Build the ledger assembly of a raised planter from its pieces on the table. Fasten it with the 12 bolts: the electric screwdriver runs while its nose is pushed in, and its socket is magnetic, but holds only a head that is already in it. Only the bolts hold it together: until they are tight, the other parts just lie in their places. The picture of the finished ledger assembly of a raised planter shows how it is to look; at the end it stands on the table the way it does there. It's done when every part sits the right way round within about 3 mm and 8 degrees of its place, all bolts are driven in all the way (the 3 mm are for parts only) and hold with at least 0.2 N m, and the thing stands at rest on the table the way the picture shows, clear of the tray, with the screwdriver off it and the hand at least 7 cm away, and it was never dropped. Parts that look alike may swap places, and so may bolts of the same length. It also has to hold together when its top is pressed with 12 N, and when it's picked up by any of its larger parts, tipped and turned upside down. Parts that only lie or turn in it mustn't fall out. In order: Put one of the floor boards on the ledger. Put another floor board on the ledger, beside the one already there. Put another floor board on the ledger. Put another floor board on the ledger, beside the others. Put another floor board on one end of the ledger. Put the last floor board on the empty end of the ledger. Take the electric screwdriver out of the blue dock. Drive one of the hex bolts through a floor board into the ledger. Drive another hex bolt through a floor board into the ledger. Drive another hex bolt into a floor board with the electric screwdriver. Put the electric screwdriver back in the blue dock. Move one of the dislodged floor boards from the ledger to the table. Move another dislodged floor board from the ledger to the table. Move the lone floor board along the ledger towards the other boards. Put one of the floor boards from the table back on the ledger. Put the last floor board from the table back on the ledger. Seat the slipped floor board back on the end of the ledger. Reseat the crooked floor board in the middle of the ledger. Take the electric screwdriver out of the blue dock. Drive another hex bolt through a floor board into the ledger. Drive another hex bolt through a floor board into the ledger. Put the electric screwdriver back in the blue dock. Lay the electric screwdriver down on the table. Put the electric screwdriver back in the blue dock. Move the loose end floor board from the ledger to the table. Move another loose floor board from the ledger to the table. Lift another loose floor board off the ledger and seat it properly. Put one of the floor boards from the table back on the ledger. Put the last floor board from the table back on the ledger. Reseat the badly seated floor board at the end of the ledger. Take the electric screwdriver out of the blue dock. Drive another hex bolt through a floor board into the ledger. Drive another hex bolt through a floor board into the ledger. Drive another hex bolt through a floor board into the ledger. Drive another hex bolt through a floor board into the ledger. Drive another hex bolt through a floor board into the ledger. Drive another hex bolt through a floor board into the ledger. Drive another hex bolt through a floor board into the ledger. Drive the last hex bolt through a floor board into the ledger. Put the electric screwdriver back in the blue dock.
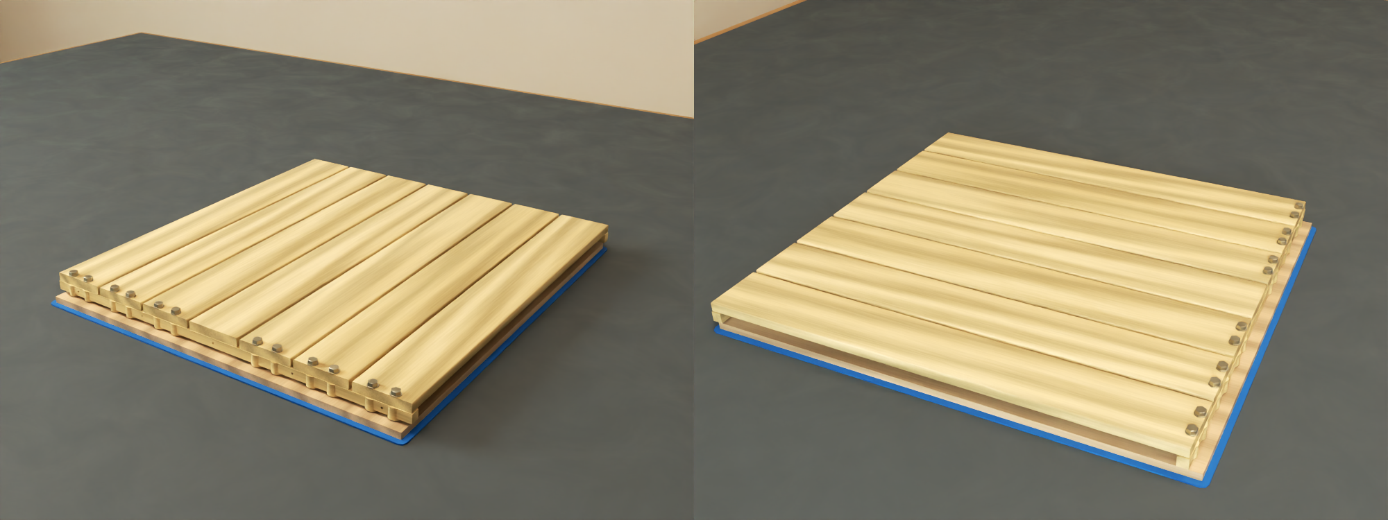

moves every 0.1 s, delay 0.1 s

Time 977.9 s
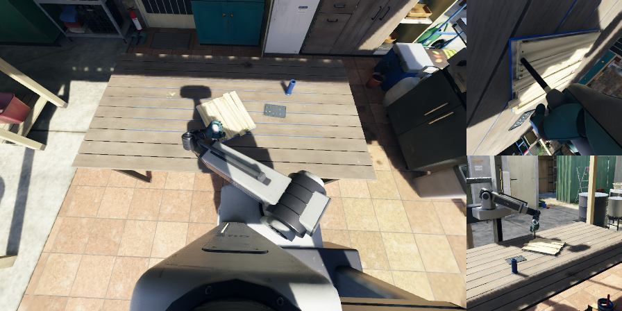C569 R489688359597519513479547586000t536565602i519531574m505529574r491526568l479528564e465652317

Rl504499490
hold
hold
hold
R501501502t498507496l504500490
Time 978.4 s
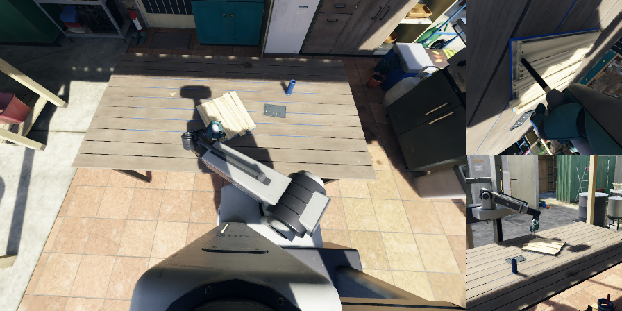C569 R489688359597520512480547586000t536565602i519531574m505529574r492526568l479527564e465652317

R501499502i500500498
R501498502
R501497502
R500498501r501502486l504501490
Rt497507496
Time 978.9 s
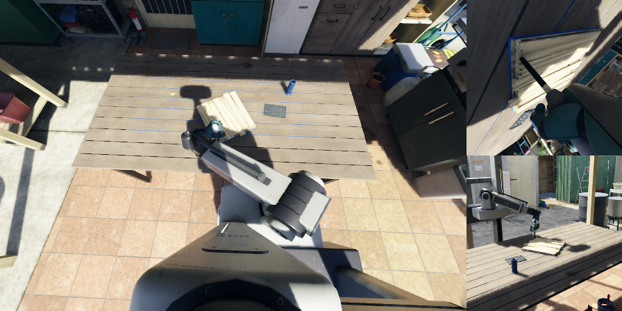C569 R489687359597519512480548586000t537565602i519532574m505529574r492526568l479528564e465651317

R501499502
Rl503501490
hold
hold
Ri500499498
